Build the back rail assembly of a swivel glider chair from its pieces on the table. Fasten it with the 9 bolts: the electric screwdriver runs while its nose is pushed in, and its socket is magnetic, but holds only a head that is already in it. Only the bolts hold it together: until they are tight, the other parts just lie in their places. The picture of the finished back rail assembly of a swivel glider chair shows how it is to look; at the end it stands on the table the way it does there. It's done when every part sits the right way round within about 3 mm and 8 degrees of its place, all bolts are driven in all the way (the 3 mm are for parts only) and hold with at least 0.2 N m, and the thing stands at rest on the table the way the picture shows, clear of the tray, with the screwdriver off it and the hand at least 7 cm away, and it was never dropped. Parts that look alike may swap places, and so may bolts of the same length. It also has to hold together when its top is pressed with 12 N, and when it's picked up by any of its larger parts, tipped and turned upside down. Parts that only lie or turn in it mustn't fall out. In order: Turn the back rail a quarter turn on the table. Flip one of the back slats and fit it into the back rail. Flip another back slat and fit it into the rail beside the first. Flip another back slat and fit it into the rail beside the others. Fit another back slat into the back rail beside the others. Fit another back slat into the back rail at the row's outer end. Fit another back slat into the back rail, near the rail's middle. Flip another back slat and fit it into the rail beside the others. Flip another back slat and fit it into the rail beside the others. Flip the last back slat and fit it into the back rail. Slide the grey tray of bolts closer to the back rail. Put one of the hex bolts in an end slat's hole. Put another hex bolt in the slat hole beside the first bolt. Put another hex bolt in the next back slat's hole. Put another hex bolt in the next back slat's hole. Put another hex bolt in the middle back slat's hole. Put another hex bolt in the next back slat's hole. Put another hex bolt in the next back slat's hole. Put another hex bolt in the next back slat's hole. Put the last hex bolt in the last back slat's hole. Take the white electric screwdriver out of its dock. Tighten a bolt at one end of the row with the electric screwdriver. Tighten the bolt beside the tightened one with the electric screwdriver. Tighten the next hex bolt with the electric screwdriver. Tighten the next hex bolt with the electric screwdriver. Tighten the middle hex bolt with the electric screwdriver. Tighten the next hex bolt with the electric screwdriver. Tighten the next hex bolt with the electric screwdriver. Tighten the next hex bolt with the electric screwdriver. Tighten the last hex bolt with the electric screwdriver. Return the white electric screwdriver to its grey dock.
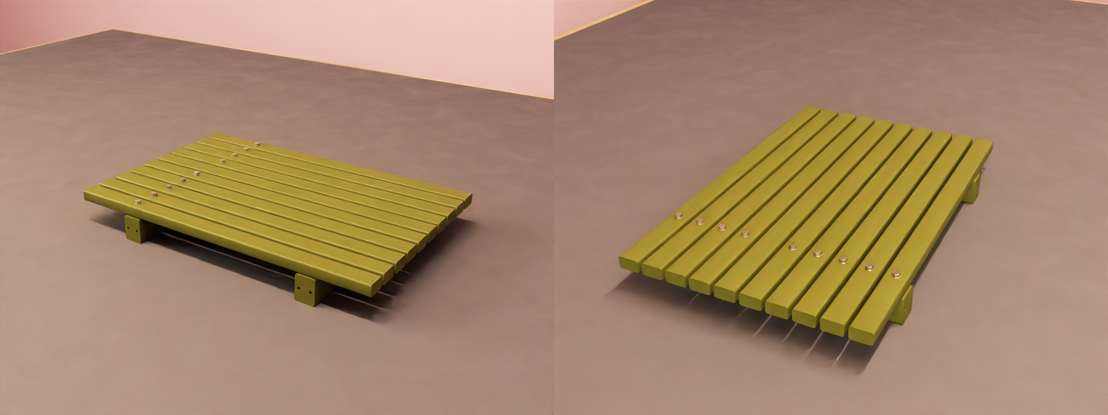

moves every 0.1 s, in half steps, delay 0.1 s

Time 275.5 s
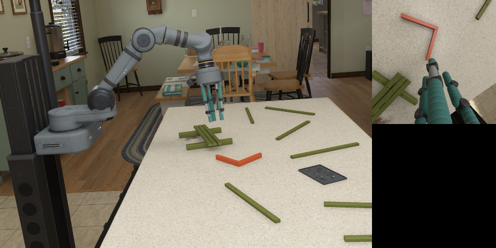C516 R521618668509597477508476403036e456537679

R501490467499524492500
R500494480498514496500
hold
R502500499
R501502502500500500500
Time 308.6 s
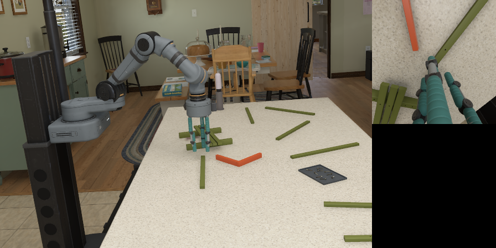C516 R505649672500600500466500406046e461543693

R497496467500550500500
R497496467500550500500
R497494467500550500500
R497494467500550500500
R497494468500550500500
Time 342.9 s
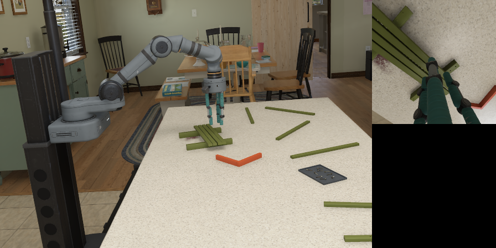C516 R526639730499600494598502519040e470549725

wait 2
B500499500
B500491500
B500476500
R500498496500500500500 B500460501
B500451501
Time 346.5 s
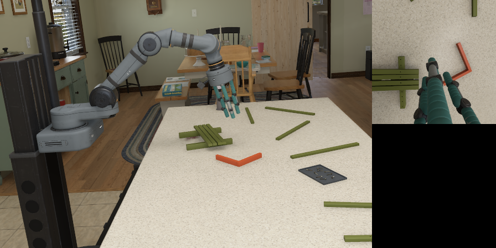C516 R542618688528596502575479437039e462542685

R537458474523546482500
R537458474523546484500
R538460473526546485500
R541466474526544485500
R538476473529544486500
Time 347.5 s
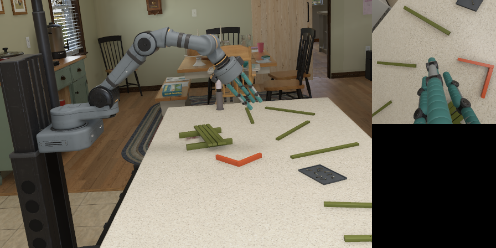C516 R563610674559580512497516401039e462543676

R538552473536538487500
R537552474538536488500
R538552473540536487500
R538552471540534487500
R536552472541532489500e524556485
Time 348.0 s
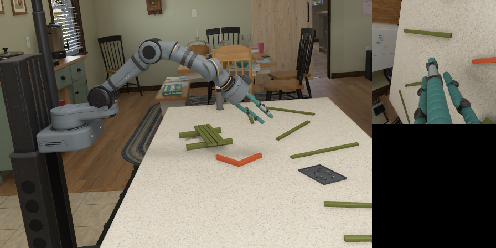C516 R573623667572568516469552420039e468552669

R536552472544532490500
R537550475544530490500
R538550473543528488500
R537548474545528489500
R534544477542524491500
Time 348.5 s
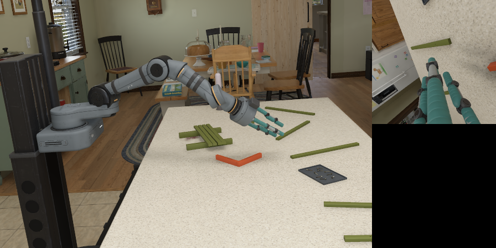C516 R583637660582554519456580460039e475571664

R530538479537520491500
R522528486529514492500
R514520492517508495500
R506510499507504497500
hold
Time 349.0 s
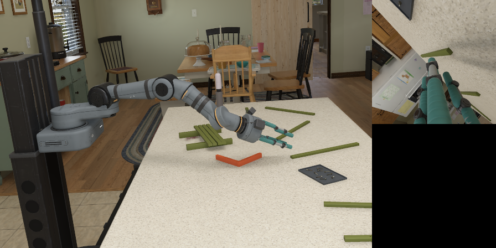C516 R589645656587544520457590490039e477584660

hold
hold
hold
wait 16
R502500499
R504504500
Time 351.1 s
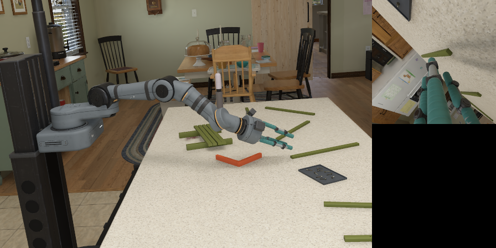C516 R589645656588544520458590490039e477584660

R507510501
R516522502
R525532502
R526536504502500499500
R520532502
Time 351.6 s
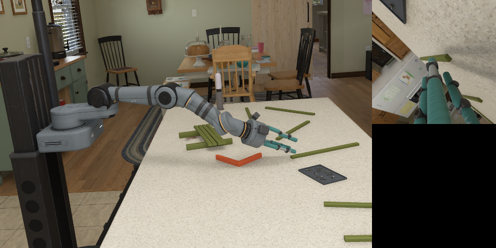C516 R594652657588544520457590490039e479593659

R512524502
R505516502
hold
hold
hold
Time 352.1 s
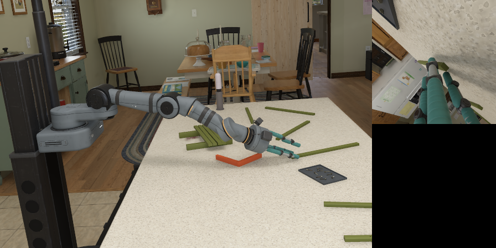C516 R596655657588543520458590490039e479600658

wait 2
R500502500
R501506502
R501510502
R500510500
R499512498
R500500500
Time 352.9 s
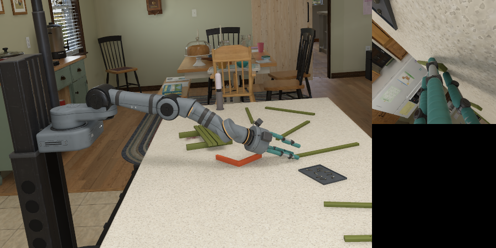C516 R596656657588543520458590490039e479602658

hold
hold
hold
hold
hold
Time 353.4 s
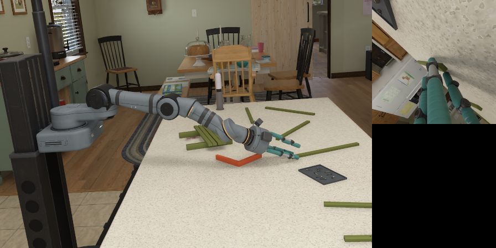C516 R596656657588543520458590490039e479601658

R499502498500500500495
R499504498
R500504500500500500494
R501504502
R500504500500500500496
hold
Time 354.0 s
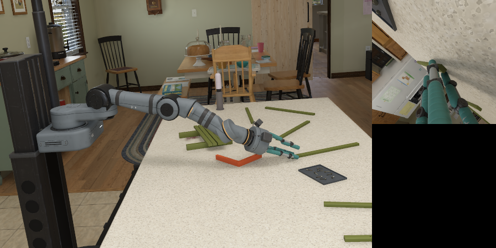C516 R596657657588543520458590490029e479602658

R500504500500500500475
hold
R500504500
hold
R500504500
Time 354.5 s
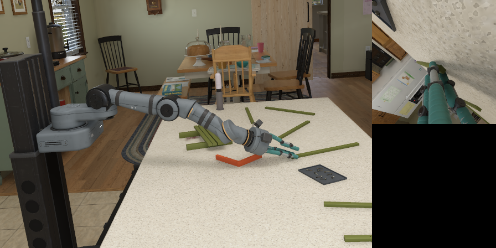C516 R596657657588543520458590490022e479602658

hold
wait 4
R497504499
R492504497
R482502493499500503500
R468500485498500505500
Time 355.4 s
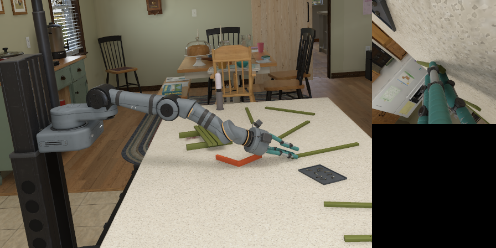C516 R595658657588542521459591490021e479600658

R455498480499500507500
R447498477499500509500
R442496475497502512500
R434498472497500512500
R427498470498500512500
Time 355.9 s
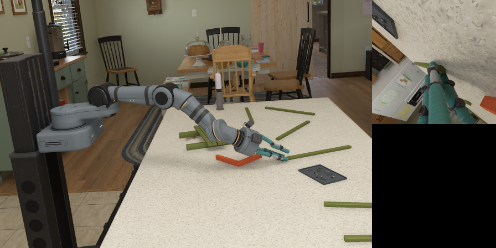C516 R581657651585549519452587489021e474585658

R423500467498500512500
R419500469498498512500
R414500471497498512500
R411498469497500512500
R412498468498498512500
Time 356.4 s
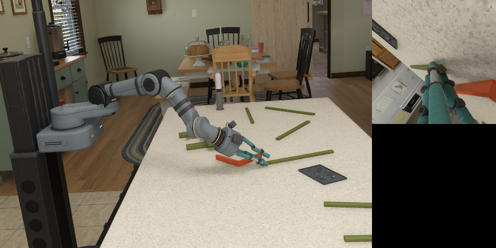C516 R559657643580557518444582487021e464572654

R416500466499498513500
R416502462499500513500
R416500462498500512500
R417498464497498512500
R419498463497498514500
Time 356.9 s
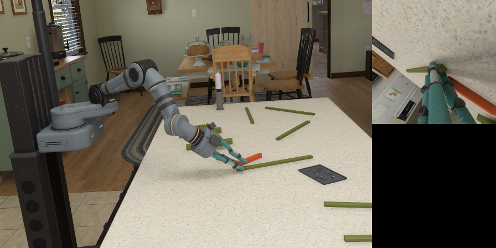C516 R536657633574565516437576486021e454562647

R419500463499500513500
R418500465498500512500
R415500464498500512500e463466470
R416498466497500514500
R415498464497500514500
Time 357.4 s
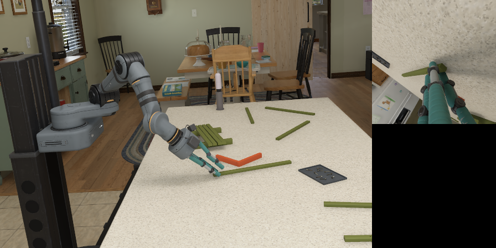C516 R514656624567573515429568484021e444553640

R415500464498498512500
R414498462498498512500
R418500461498500512500
R424500465498500512500
R441500473498500510500
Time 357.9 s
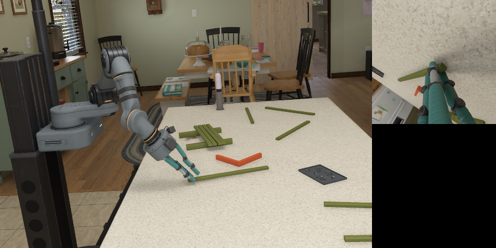C516 R491656615559580514422561482021e433548634

R462500483
R479500492500500504500
hold
hold
hold
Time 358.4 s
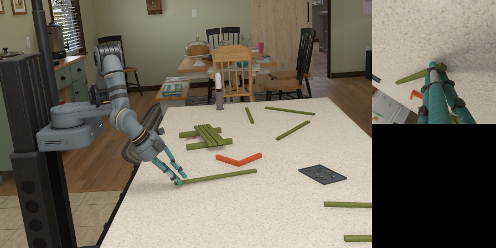C516 R483656611556582513420557482021e431546632

hold
R499500498500500500514
R499500498500500500509
R500500500
hold
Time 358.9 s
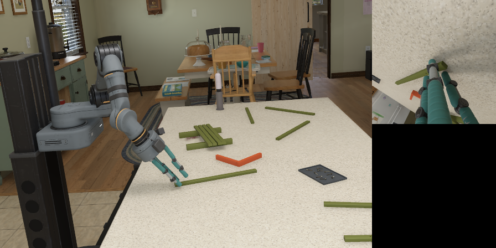C516 R483656611556582513420557482030e431546632

hold
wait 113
R500494500
R497482499500500500516
R498470501498496501500
R501462502494492502500
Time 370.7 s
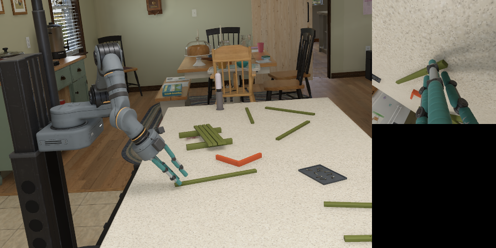C516 R483653611556582513420557482033e430544634

R510462502487484505500
R515468505482474508500
R519478505476464510500
R519490505474458511500
R519498505473454514500
